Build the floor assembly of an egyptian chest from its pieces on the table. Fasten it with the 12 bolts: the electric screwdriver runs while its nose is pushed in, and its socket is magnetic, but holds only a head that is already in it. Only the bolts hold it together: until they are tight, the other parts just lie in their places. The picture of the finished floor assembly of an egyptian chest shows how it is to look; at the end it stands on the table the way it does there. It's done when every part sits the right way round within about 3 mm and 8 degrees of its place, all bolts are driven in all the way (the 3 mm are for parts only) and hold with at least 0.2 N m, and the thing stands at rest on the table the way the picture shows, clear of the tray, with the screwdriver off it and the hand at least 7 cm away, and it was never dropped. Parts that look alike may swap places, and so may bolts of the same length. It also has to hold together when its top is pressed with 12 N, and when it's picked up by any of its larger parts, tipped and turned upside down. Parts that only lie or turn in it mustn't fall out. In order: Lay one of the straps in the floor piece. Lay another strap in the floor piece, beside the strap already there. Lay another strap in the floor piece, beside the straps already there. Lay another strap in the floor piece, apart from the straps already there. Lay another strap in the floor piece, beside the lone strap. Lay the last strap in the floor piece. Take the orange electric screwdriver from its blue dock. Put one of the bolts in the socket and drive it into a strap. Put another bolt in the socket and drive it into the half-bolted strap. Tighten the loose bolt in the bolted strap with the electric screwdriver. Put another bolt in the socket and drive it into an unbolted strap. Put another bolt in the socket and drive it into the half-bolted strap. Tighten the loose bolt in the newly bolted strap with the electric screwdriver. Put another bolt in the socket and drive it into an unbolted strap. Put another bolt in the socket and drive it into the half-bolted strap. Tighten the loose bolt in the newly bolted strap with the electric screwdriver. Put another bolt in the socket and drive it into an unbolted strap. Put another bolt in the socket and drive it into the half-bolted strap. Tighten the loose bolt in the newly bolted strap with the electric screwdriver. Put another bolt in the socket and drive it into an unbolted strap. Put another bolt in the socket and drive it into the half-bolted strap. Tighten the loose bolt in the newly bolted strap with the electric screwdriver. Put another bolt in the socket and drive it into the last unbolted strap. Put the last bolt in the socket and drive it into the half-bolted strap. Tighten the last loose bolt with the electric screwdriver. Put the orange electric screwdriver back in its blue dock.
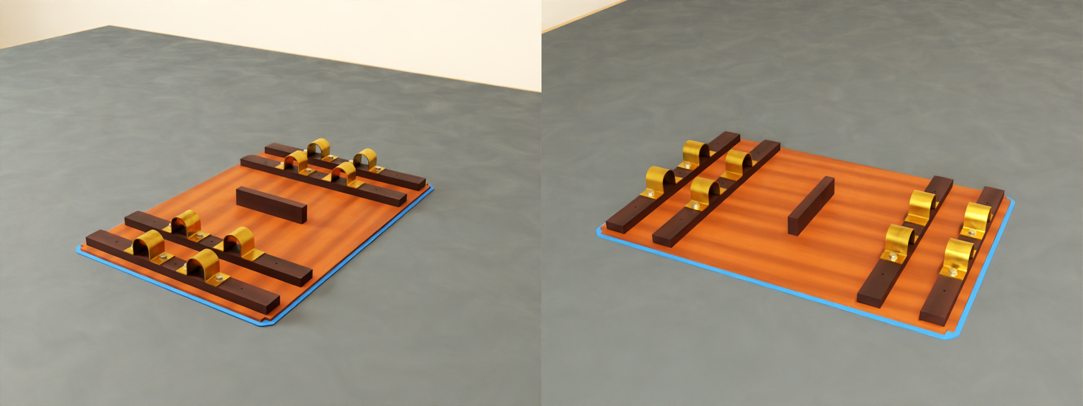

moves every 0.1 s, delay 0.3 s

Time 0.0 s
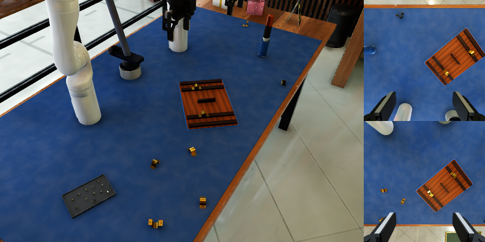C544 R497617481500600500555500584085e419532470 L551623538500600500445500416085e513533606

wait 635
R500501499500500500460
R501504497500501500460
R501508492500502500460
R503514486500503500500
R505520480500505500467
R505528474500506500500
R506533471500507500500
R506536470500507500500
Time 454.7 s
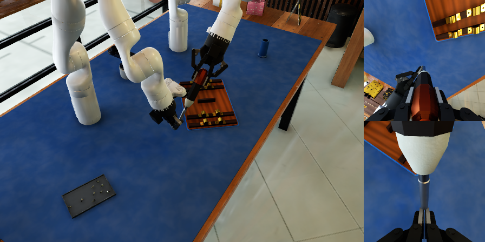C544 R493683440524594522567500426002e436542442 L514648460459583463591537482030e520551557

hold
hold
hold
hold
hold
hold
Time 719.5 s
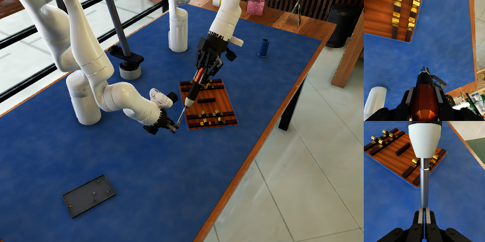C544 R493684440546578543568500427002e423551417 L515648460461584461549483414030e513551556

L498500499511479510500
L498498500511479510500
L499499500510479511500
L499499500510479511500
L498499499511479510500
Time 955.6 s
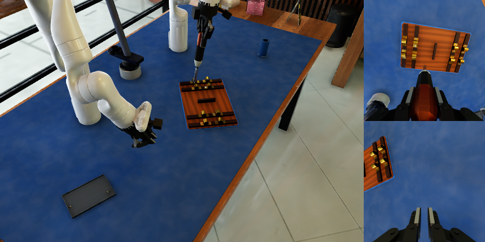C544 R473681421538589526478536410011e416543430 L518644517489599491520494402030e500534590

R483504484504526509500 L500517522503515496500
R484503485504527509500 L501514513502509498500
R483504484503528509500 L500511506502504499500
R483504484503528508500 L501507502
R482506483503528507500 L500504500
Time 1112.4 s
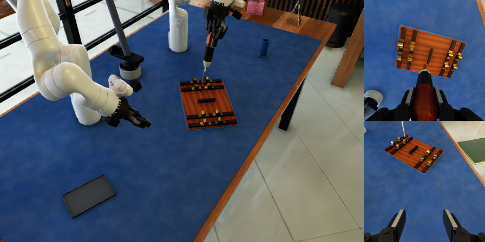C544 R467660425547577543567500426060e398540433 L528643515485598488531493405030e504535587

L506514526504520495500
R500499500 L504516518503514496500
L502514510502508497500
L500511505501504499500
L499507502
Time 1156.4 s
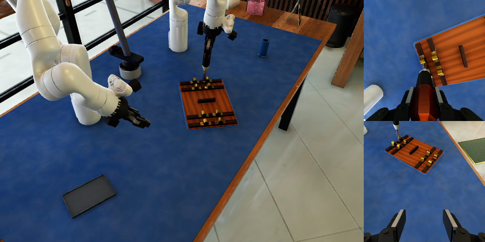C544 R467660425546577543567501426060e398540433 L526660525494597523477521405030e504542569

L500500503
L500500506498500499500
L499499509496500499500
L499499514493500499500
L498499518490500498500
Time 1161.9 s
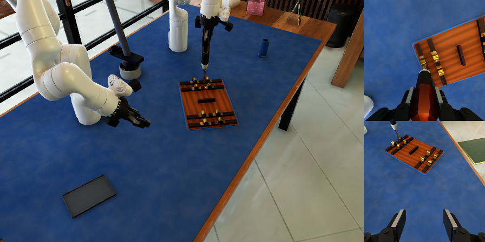C544 R467660425546577543567501426060e398540433 L525661535496600502477501403030e501534590

L482503486509500486500
L480505483511500485500
L480507482511500485500e469519456
L478509482511501484500
L479511484510501484500
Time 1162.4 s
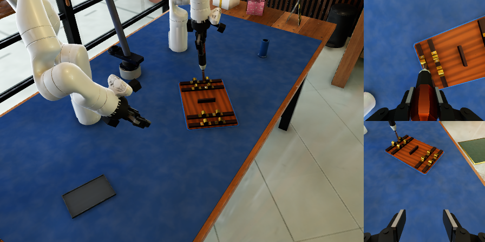C544 R467660425546577543568501426060e398540433 L519661530511599513478515404030e495536582

L481511485510501485500
L484511487508501487500
L488508490506501489500
L492504492504500492500
L496497495502500496500
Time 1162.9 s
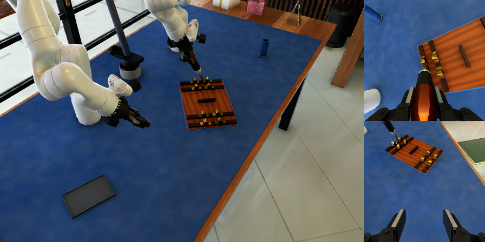C544 R467660425546577543568501426060e398540433 L508666521536587533485540409030e478549558

L498493497
L497492499
L498494499
L499496499
hold
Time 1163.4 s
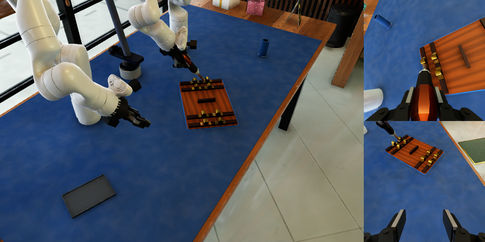C544 R467660425546577543567500426060e398540433 L504667518545581539490547413030e471556550

hold
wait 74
L500498500
L499496500
L500493500500499499500
L502488502498497498500
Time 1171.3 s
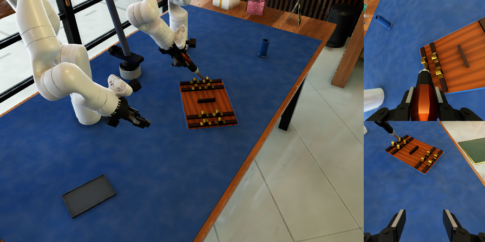C544 R467660425546577543567501426060e398540433 L504665518545581539490547413030e471556551

L507483505495493497500
L514479511491487496500e505484521
L521478517488481495500
L528477522485475493500
L533477526483471492500
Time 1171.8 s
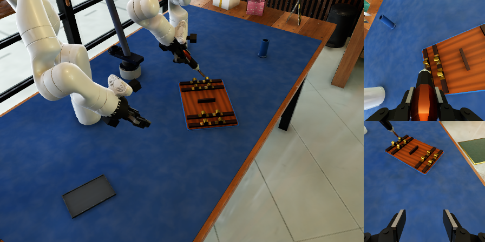C544 R467660425546577543568501426060e398540433 L505661519545581538495544411030e472553554

L536478527482469492500
L536479527482468492500
L537480527482468492500e515483537
L536482527483468493500
L535482527484467494500
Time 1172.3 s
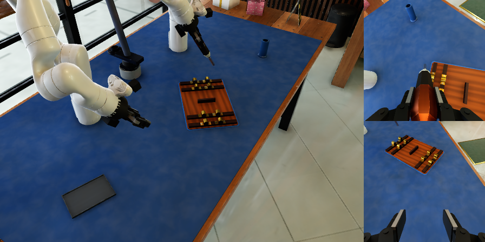C544 R467660425547577543567501426060e398541433 L520650530538586533542516410030e479542571

L535483527484467494500
L536484527485466494500
L537486527486466495500
L537487527486466496500
L537488527486466496500
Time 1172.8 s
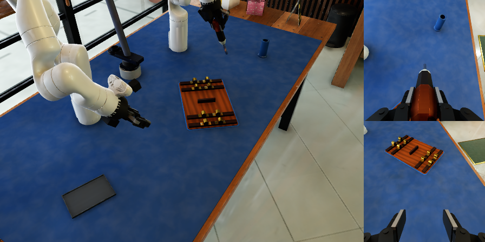C544 R467660425547577543567501426060e398541433 L538641545531592526586485451030e488534590

L537488526487465497500
L537489527488465497500
L536490528488465498500
L536491528489465498500e503500498
L537492527490464499500
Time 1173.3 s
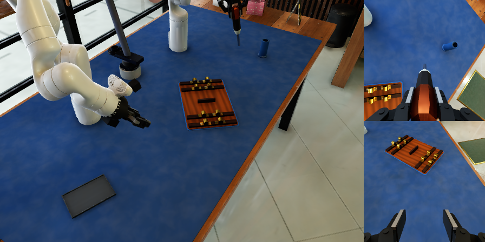C544 R467660425547577543567501426060e398540433 L558635559523596519595474517030e495532603

L538493526490464499500
L538494527491464500500
L538494527491464500500
L538496527492464501500e528512458
L538499528493464501500
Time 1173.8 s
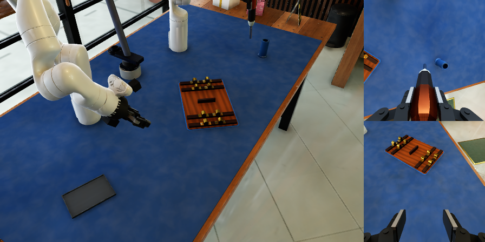C544 R467660425546577543567500426060e398540433 L577631574514598511563482576030e497532599

L535503526494466502500
L531508523494470502500
L524515518495477501500
L517521513497483501500
L510528507499490500500
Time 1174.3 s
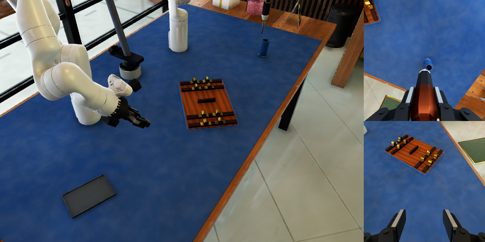C544 R467660425546578543567500426060e398540434 L596630588506600504503496600030e514539579

L505534503500496500500e515511488
L502536501
L501534501
L499528500
L498522499
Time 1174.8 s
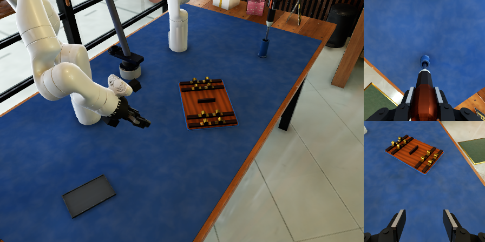C544 R467660425546577543567500426060e398540433 L605643595503600500475501597030e528545573

L499514499
L500508500
hold
L500500500
hold
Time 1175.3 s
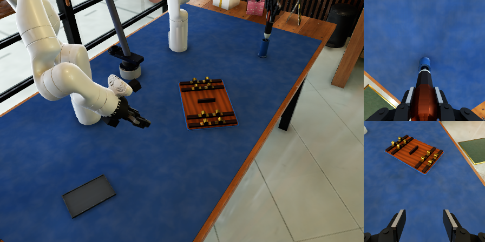C544 R467660425546577543567501426060e398540433 L605657595504600500476501597030e533549570

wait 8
L500500499
hold
L499502499
L499503499
L499505499
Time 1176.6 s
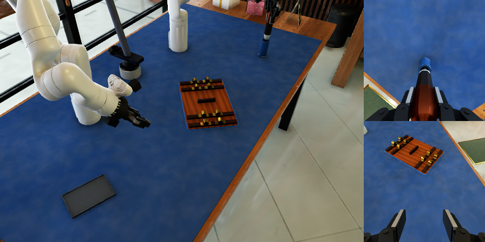C544 R467660425546577543567501426060e398540433 L605658595504600500476501597030e533549570

L499505500
L499505501
L499505500500499500500
L500504500
L500503500
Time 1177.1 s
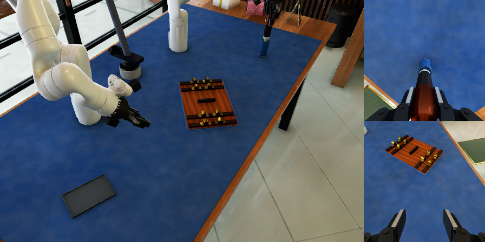C544 R467660425546577543567501426060e398540433 L604661594504600500476501597030e534549569

hold
hold
hold
hold
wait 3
L500503500499500500522
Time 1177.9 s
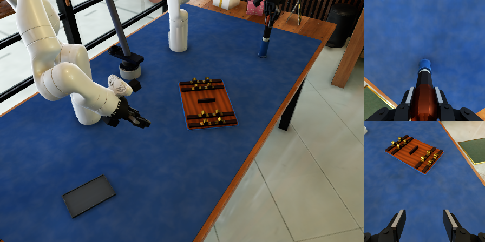C544 R467660425546577543568501426060e398540433 L604662594504600500475501597030e534550569

hold
hold
hold
L500499500500500500500
hold
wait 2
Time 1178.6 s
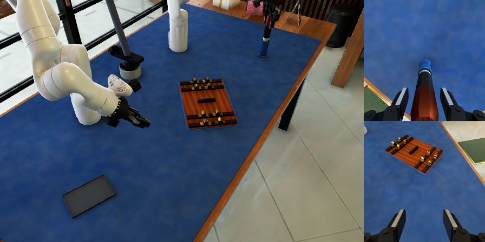C544 R467660425546577543567501426060e398540433 L604663594503600500475501597052e535550569

L500498500
L500493500e497500498
L500485500
L500477500
L499470500
L499469500
L499471500
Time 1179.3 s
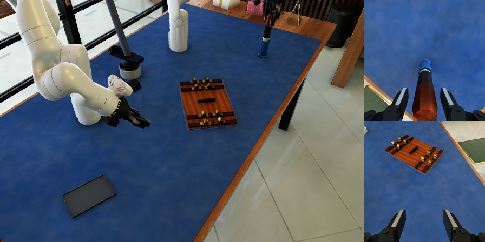C544 R467660425546577543567501426060e398540433 L604660594503600500475501597052e534550569

L499478500
L500485499
L500493500
hold
hold
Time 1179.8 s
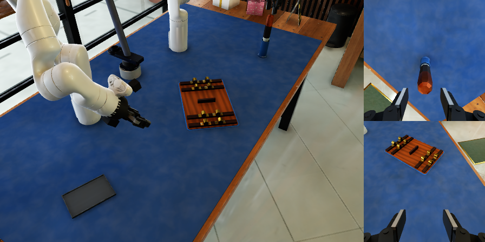C544 R467660425546577543568501426060e398540433 L604645594504600500475501597052e528545573

hold
hold
hold
hold
hold
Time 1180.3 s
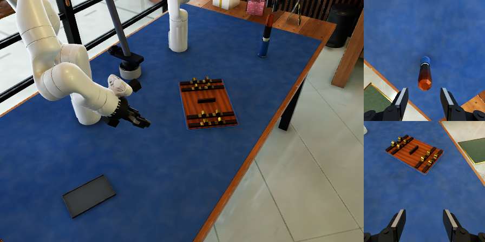C544 R467660425546577543567501426060e398540433 L604643594503600500475501597052e527545574

hold
hold
hold
hold
hold
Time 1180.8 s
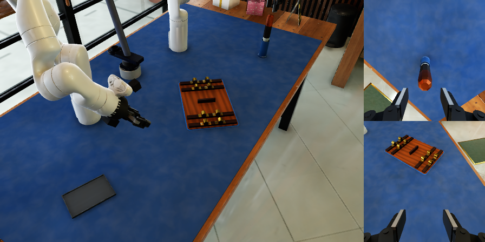C544 R467660425546577543567501426060e398540433 L604643594503600500475501597052e528545574

done
